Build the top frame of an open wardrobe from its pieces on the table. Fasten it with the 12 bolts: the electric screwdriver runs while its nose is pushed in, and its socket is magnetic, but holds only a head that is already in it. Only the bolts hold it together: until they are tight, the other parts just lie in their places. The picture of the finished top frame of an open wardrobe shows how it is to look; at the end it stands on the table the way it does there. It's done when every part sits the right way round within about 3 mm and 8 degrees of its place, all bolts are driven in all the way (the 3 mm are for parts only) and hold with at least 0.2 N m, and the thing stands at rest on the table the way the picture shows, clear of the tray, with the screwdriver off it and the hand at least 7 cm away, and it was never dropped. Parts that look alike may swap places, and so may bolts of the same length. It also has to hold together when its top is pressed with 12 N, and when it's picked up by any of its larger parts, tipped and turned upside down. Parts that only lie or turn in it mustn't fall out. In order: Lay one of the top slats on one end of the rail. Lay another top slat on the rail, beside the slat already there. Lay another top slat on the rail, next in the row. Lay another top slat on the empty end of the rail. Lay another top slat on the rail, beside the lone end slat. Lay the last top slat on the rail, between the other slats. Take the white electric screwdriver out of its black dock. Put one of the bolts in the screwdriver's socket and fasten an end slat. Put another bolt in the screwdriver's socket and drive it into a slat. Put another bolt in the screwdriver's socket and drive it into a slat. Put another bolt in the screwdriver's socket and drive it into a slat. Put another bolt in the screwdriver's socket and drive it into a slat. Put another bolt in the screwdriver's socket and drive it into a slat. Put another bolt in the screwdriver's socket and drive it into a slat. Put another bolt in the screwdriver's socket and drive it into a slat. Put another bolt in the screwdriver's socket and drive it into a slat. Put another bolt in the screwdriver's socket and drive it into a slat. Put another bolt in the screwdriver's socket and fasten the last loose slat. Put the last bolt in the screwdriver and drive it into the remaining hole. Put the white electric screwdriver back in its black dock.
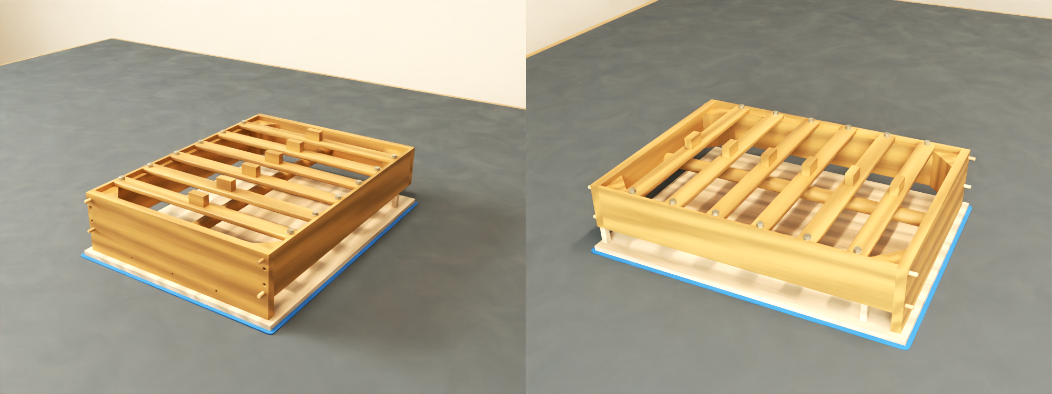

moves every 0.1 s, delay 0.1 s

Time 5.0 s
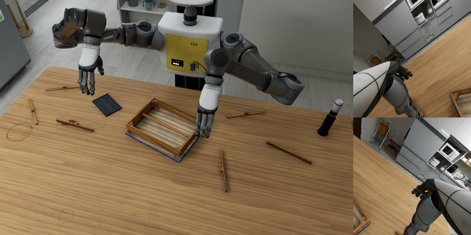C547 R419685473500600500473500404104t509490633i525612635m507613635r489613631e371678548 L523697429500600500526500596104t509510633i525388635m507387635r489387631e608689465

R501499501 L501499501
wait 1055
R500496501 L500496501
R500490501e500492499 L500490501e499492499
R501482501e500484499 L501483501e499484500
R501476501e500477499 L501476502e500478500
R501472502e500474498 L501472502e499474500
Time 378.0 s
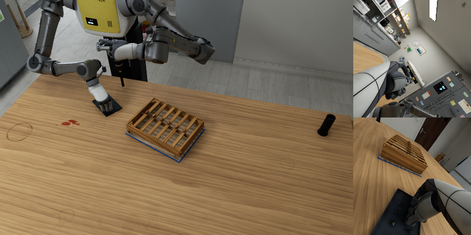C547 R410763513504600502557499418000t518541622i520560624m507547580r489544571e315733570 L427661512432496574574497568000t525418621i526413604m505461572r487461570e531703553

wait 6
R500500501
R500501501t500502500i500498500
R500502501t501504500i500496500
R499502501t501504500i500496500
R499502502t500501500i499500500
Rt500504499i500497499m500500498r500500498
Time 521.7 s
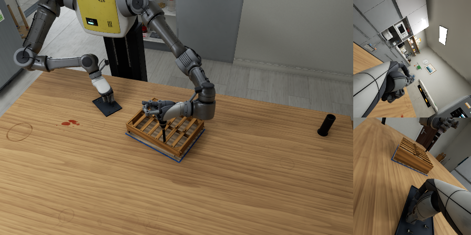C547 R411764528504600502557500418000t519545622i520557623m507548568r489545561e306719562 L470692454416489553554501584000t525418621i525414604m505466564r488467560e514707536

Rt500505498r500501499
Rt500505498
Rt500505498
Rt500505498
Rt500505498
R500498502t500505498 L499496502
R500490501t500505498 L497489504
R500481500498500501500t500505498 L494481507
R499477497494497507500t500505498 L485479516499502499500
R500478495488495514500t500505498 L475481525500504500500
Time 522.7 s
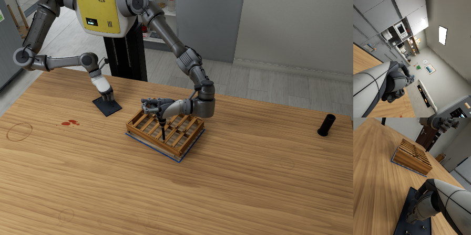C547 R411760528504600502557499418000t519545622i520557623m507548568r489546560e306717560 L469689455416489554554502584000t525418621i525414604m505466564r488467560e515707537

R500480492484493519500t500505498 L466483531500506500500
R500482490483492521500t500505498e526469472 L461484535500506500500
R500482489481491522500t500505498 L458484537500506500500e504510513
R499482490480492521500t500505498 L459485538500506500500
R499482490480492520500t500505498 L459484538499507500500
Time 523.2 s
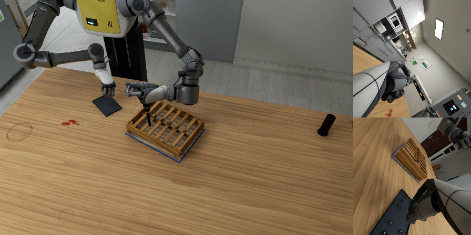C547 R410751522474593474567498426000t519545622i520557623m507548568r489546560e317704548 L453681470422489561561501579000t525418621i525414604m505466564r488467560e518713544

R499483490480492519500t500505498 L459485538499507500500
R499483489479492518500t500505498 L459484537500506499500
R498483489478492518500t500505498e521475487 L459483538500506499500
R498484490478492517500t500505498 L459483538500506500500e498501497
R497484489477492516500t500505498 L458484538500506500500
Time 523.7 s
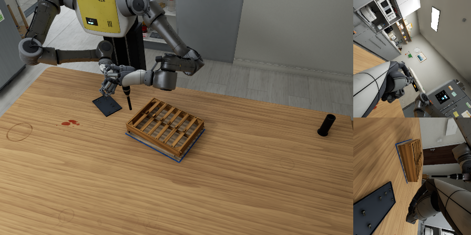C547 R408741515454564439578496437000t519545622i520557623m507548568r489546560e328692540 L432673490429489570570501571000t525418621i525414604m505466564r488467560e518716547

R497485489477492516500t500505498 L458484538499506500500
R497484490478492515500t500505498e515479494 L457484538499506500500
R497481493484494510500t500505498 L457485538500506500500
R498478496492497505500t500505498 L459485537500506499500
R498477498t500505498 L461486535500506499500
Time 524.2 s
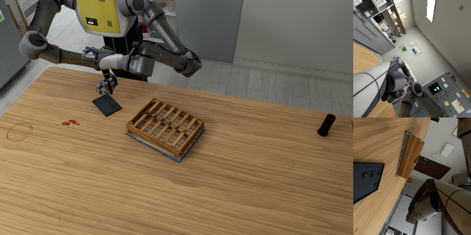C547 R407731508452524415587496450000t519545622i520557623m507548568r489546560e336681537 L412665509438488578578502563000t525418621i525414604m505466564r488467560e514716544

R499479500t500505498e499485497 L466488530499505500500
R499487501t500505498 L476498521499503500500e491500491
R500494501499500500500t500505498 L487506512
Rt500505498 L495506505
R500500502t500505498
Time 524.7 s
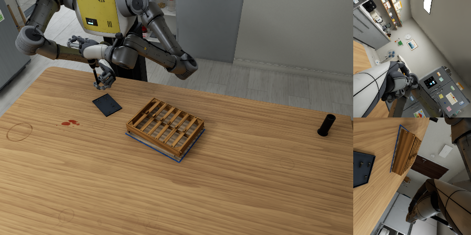C547 R407723507453521415587496451000t519545622i520557623m507548568r489546560e335675536 L398663522444488582583502556000t525418621i525414604m505466564r488467560e510715538

Rt500505498
Rt500505498
Rt500505498
Rt500505498
Rt500505498
Rt500505498
Rt500505498
Rt500505498
Rt500505498
Rt500505498
Rt500505498
Rt500505498
Rt500505497
Rt500505497
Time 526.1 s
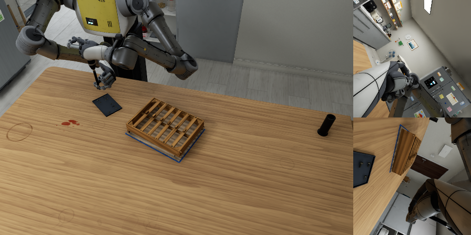C547 R407723508453521415587496451000t519545622i520557623m507548568r489546560e335675536 L397664522444488582582502557000t525418621i525414604m505466564r488467560e510716539

Rt500505498
Rt500505498
Rt500505498
Rt500505497
Rt500505497
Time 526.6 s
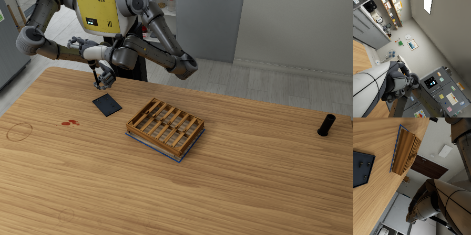C547 R407723507453521415587496451000t519545622i520557623m507548568r489546560e335675536 L397664522444488582582502557000t525418621i525414604m505466564r488467560e510716539

Rt500505498
Rt500505498
Rt500505498
Rt500505498
Rt500505498
Rt500505498
Rt500505498
Rt500505498
Rt500505498
Rt500505498
Rt500505497
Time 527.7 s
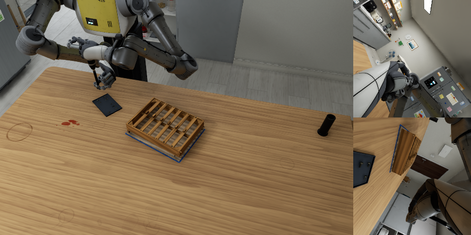C547 R407723507453521415587496451000t519545622i520557623m507548568r489546560e335675536 L397664522444488582582502557000t525418621i525414604m505466564r488467560e510716539

Rt500505497
Rt500505498
Rt500505498
Rt500505498
R500498501501502500500t500505498
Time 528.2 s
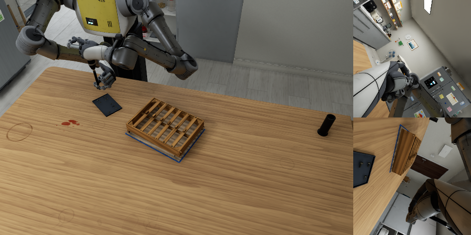C547 R407723507453521415587496451000t519545622i520556623m507548568r489546560e335675536 L397664522444488582582502557000t525418621i525414604m505466564r488467560e510716539

R501496501502505499500t500505498
R503495500502507498500t500505498
R503494500502509498500t500505498
R502494501502507498500t500505498
R501494501501504499500t500505498
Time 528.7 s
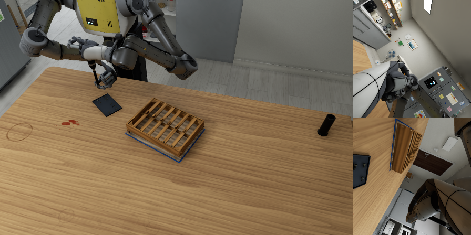C547 R408722507444525421581496442000t519545622i520556623m507548568r489546560e338678536 L398664522444488582582502557000t525418621i525414604m505466564r488467560e510716539

R500495502t500505498
Rt500505498
R499497501t500505498
R499497501t500505498
R500496501t500505498
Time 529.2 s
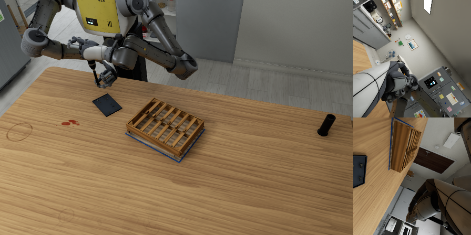C547 R408720507443526422580496440000t519545622i520556623m507548568r489546560e339678536 L397664522444488582582502557000t525418621i525414604m505466564r488467560e510716539

R500496501t500505498
Rt500505497
Rt500506497
Rt500506497
R499500502t500506498
R499502502t500506498 L499499502
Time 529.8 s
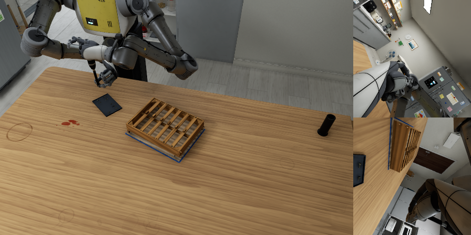C547 R408719507443526422580496440000t519544622i520557623m507548568r489546560e339677536 L397664522444489582582502557000t525418621i525414604m505466564r488467560e510716539

R499503502t500506497
R499504501t500506497
R499505501t500506497
R500506501t500506497
R500508501t500504499r500500501
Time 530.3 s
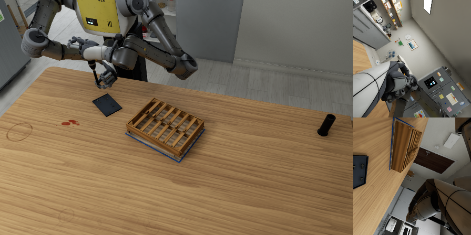C547 R408722507443526422580496440000t519545622i520556623m507548568r489546560e339679536 L397664522444488582582502557000t525418621i525414604m505466564r488467560e510716539

R499508501
Rt500504499
Ri501496498
Rr500500499
hold
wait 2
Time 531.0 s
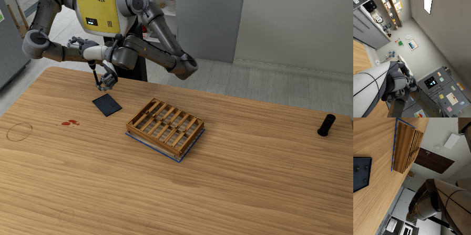C547 R408724507443526422580496440000t519547621i520556623m507548568r489546560e339681536 L397664522444488582582502557000t525418621i525414604m505466564r488467560e510716539

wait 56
R499503503502500499500 L502496501
R497509506504501497500 L507491500
R495512509510502494500t500503499i500496499m500500501r500500501e489509502 L518492497500498500500
R493512512517503490500t500501500i500499500m500499506r500498505 L532499494500496500500
R492512514522503487500t499495501i499504501m500498507r500500507 L544507491499495500500
R491512515523503485500t499495501i499505501m499499506r500498509e468515509 L549510491499495500500
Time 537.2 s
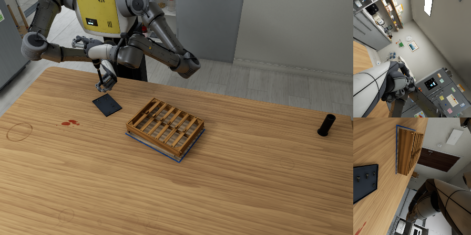C547 R406729510444541428578498438000t519546622i520556623m507548570r489546562e335684537 L405662520441488580581502559000t525418621i525414604m505466564r488467560e514716542

R490513515522504485500m499500503r500498507 L550511490499495500500
R489514515522504485500m500500502 L551511489499495500500
R489515514523504485500t500499500m500500502 L551511489499495500500
R489514513522504484500m500500502e465515515 L550511490500495500500
R489514513522504484500m500500502 L550510490500496500500
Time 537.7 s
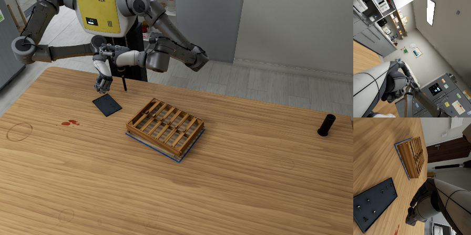C547 R402738518456578457574505433000t518541623i519561624m507546577r489543571e318694543 L431668514433488573573502568000t525418621i525414604m505466564r488467560e526718559

R489515513522503484500m500500502 L551510490499496500500
R488516513522503483500m500500502 L552510489499495500500
R488516514521504483500m500501502 L552510489499495500500e509498515
R488515513519504484500 L551510490499495500500
R489513511517503486500 L550511490499496500500
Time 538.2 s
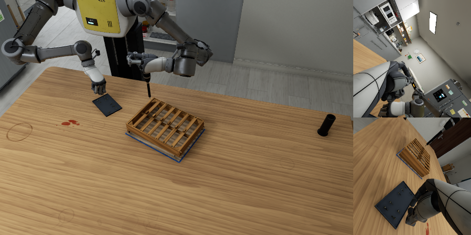C547 R398747526480598494572510432000t518541623i519561624m507546579r489543571e301702554 L457674507426487566566502575000t525418621i525414604m505466564r488467560e532719571

R492509507512502490500 L550511489499496500500
R496504504 L550510489499495500500
R499501502501501498500 L550511489499495500500
L550511490499495500500e505492499
R499499501500500500500 L543511491499496500500
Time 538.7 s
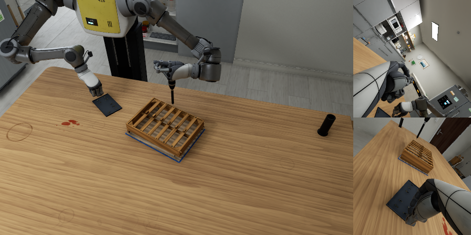C547 R395752530495599511572512431000t518541623i519561624m507547580r489543571e293706561 L483680501420487558558503581000t525418621i525414604m505466564r488467560e535717575

L534512494499497500500
L521514496499498500500r500498496
L510516499i500507499
L502512501
L499505502
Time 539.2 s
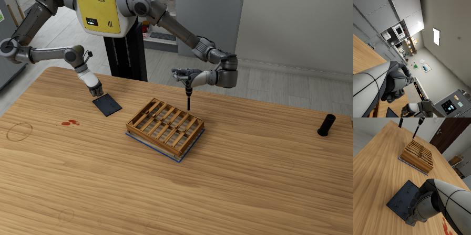C547 R395752530495599511572512431000t518541623i519561624m507547580r489543571e293706561 L498688497416486553553504585000t525418621i526414603m505466564r488467559e535716575

hold
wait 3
L499499501500500499500
hold
L499498502
hold
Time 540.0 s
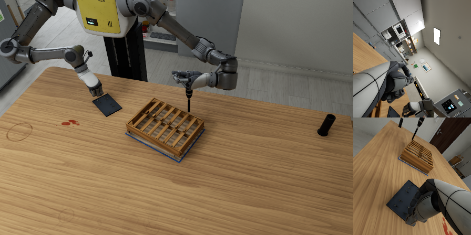C547 R395752530495599511572512431000t518541623i519561624m507547580r489543571e293706561 L498690497417486554554503584000t525418621i526414603m505466564r488467559e535717575

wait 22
L498499501
L497500500
L497501500
L497500501
L498500501
hold
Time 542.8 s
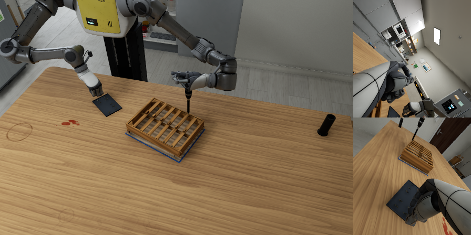C547 R395752530495599511572512431000t518541623i519561624m507547580r489543571e293706561 L498690496417486554554503584000t525418621i526414603m505466564r488467559e535717575

L499500501
L499500502
L499500502
L499500502
hold
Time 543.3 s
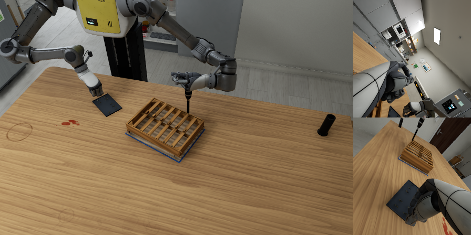C547 R395752530495599511572512431000t518541623i519561624m507547580r489543571e293706561 L498691496417486553554503584000t525418621i526414603m505466564r488467559e534718575

hold
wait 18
L500500502
L500501502
L500501502
L499500502
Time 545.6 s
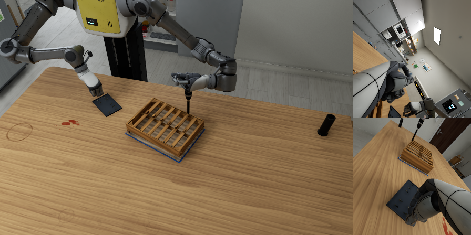C547 R395752530495599511572512431000t518541623i519561624m507547580r489543571e293706561 L498692497417486554554503584000t525418621i526414603m505466564r488467559e534718575

L499500502
hold
L498499501
L498499501
hold
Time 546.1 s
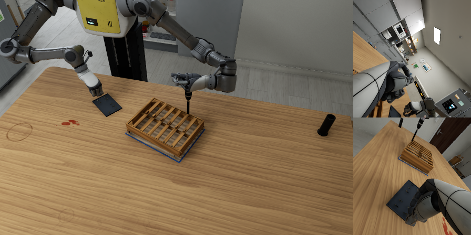C547 R395752530495599511572512431000t518541623i519561624m507547580r489543571e293706561 L498693497417487554554503584000t525418621i526414603m505466564r488467559e534718575

hold
hold
hold
hold
hold
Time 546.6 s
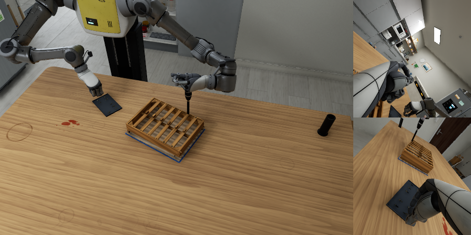C547 R395752530495599511572512431000t518541623i519561624m507547580r489543571e293706561 L497693497417487554554503584000t525418621i526414603m505466564r488467559e534718575

hold
hold
hold
hold
hold
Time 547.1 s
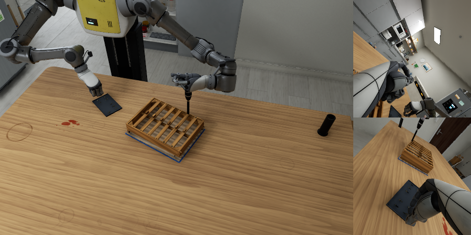C547 R395752530495599511572512431000t518541623i519561624m507547580r489543571e293706561 L497693497417487554554503584000t525418621i526414603m505466564r488467559e534718575

hold
hold
hold
hold
hold
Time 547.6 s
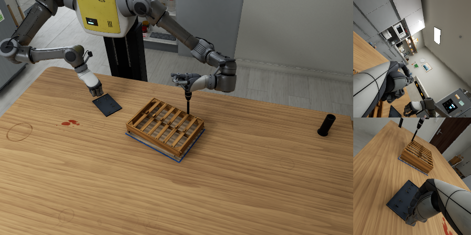C547 R395752530495599511572512431000t518541623i519561624m507547580r489543571e293706561 L497693497417487554554503584000t525418621i526414603m505466564r488467559e534718575

hold
hold
hold
hold
L499500502
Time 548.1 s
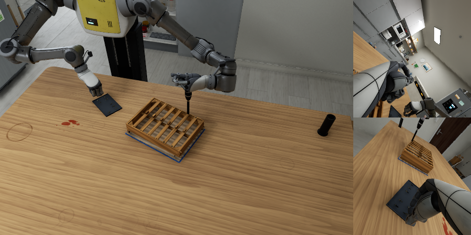C547 R395752530495599511572512431000t518541623i519561624m507547580r489543571e293706561 L497693497417487554554503584000t525418621i526414603m505466564r488467559e534718575

hold
L498501502
L498502502
hold
L499502501
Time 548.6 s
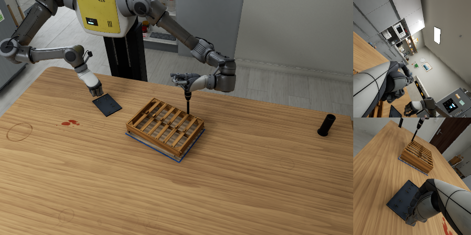C547 R395752530495599511572512431000t518541623i519561624m507547580r489543571e293706561 L497693497417488554554503584000t525418621i526414603m505466564r488467559e534719575

L499503501
L499503501
hold
L500502501
L500502501
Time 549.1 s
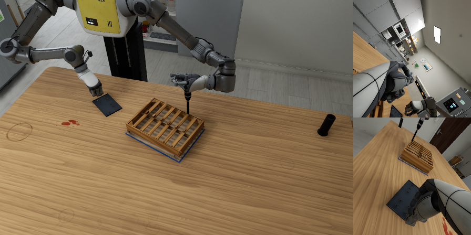C547 R395752530495599511572512431000t518541623i519561624m507547580r489543571e293706561 L497694497416489554554503584000t525418621i526414603m505466564r488467559e534719575

L500502501
hold
L500502501
hold
L500502501
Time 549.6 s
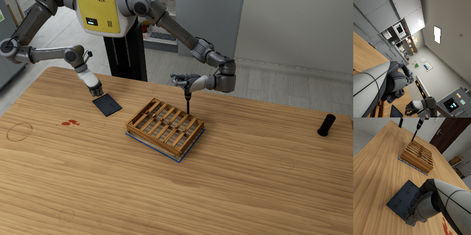C547 R395752530495599511572512431000t518541623i519561624m507547580r489543571e293706561 L497694497416489554554503584000t525418621i526414603m505466564r488467559e534719575

hold
hold
hold
L500502501
L501502501
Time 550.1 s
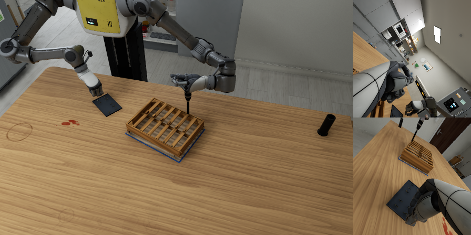C547 R395752530495599511572512431000t518541623i519561624m507547580r489543571e293706561 L497694497416489554554504584000t525418621i526414603m505466564r488467559e534719575

hold
hold
L500502501
hold
hold
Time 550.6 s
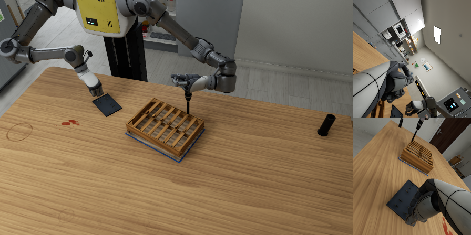C547 R395752530495599511572512431000t518541623i519561624m507547580r489543571e293706561 L497695497416489554554504584000t525418621i526414603m505466564r488467559e534719575

L500502501
hold
hold
L500502501
hold
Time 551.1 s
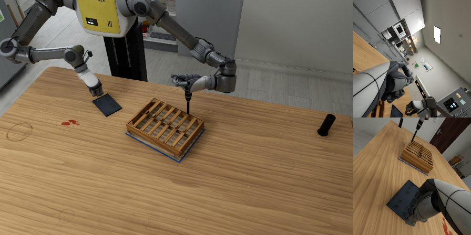C547 R395752530495599511572512431000t518541623i519561624m507547580r489543571e293706561 L498695497416489554554504584000t525418621i526414603m505466564r488467559e534719575

L500502502
hold
L500502501
hold
hold
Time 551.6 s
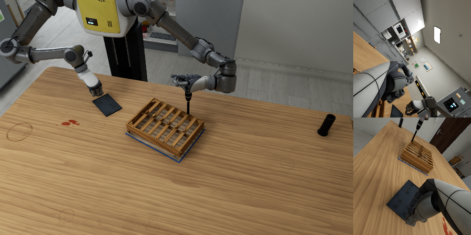C547 R395752530495599511572512431000t518541623i519561624m507547580r489543571e293706561 L498695497416489554554504584000t525418621i526414603m505466564r488467559e534719575

L500502501
hold
hold
hold
L500502501
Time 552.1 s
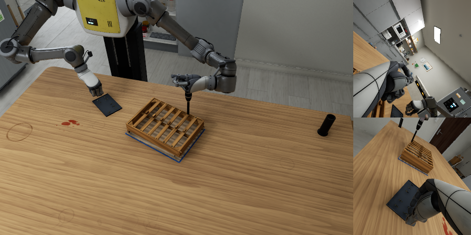C547 R395752530495599511572512431000t518541623i519561624m507547580r489543571e293706561 L498695497416489554554504584000t525418621i526414603m505466564r488467559e534719575

hold
hold
hold
L499502502
hold
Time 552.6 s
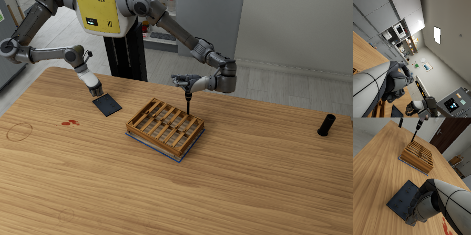C547 R395752530495599511572512431000t518541623i519561624m507547580r489543571e293706561 L498695497416489553553504584000t525418621i526414603m505465564r488467560e534719575

hold
hold
hold
hold
hold
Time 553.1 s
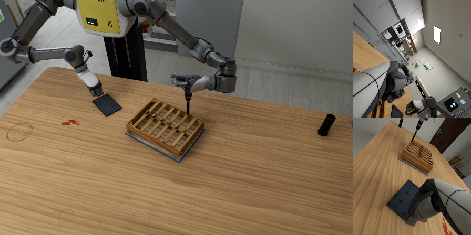C547 R395752530495599511572512431000t518541623i519561624m507547580r489543571e293706561 L498695497416489554554504584000t525418621i526414603m505465564r488467560e534719575

hold
hold
hold
hold
hold
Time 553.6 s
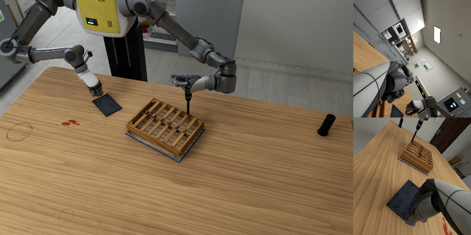C547 R395752530495599511572512431000t518541623i519561624m507547580r489543571e293706561 L498695497416489554554504584000t525418621i526414603m505465564r488467560e534719575

hold
hold
hold
hold
hold
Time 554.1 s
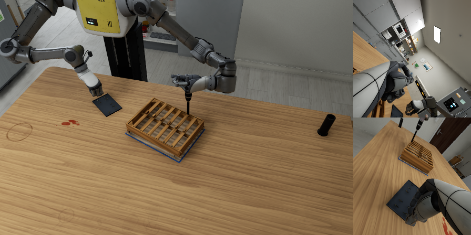C547 R395752530495599511572512431000t518541623i519561624m507547580r489543571e293706561 L498695497416489554554504584000t525418621i526414603m505465564r488467560e534719575

hold
hold
L500501501
L500499500
L500497500
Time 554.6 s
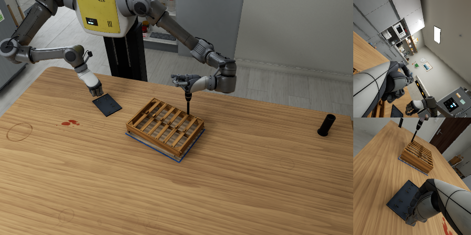C547 R395752530495599511572512431000t518541623i519561624m507547580r489543571e293706561 L498695497416489554554504584000t525418621i526414603m505465564r488467560e534719575

L501496500
L501496501
L500496501
L499496502
L499495502
